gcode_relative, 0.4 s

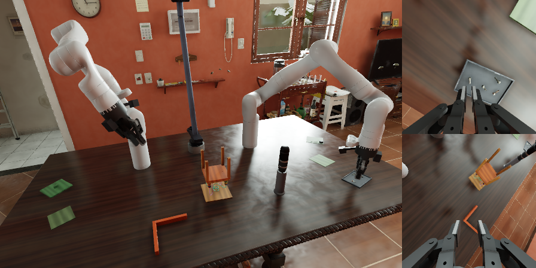R 423 -305 332, 0 42 -91, 71 64 30, 31. L 556 607 54, 0 0 -100, -66 76 0, 9. Camera 1140 -254 665, -87 22 -43, 27 96 -5

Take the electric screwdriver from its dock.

T1 G91 G1 X1.3 Y27.7 Z-2.6 A-0.7 B-2.7 C3.8 S57.1
T2 G91 G1 X0.0 Y0.1 Z0.0 A0.0 B0.0 C0.0 S9.6
